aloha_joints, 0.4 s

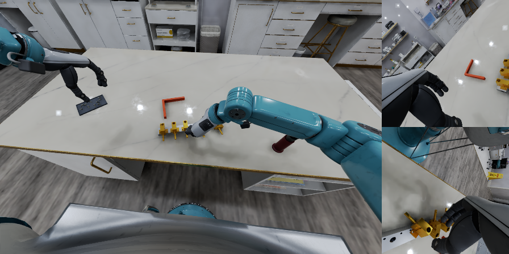R joints 73 29 -77 112 64 -60 -73, 472 10 107, 67 21 -71, -62 69 -38, 38, tips 15 20 124, 21 73 125, 4 74 125. L joints 54 77 -22 127 76 -83 32, 453 339 273, 0 1 -100, -99 17 0, 60, tips 15 -9 125, 21 -85 126, 4 -84 126. Torso joints 251. Base. Camera 163 7 533, 57 6 -82, 10 -100 0
[0.945, 1.349, -0.377, 2.218, 1.329, -1.451, 0.566, 0.62, 0.015, -0.009, 0.125, 0.021, -0.085, 0.126, 0.004, -0.084, 0.126, 1.268, 0.498, -1.342, 1.953, 1.119, -1.056, -1.268, 0.40, 0.015, 0.020, 0.124, 0.021, 0.073, 0.125, 0.004, 0.074, 0.125, 0.251, 0.000, 0.000, 0.000]

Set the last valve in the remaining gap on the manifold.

[0.945, 1.350, -0.377, 2.218, 1.330, -1.450, 0.566, 0.62, 0.015, -0.010, 0.125, 0.021, -0.085, 0.126, 0.004, -0.084, 0.126, 1.205, 0.497, -1.371, 1.868, 1.099, -0.971, -1.359, 0.40, 0.015, 0.020, 0.124, 0.021, 0.073, 0.125, 0.005, 0.074, 0.125, 0.250, 0.000, 0.000, 0.000]
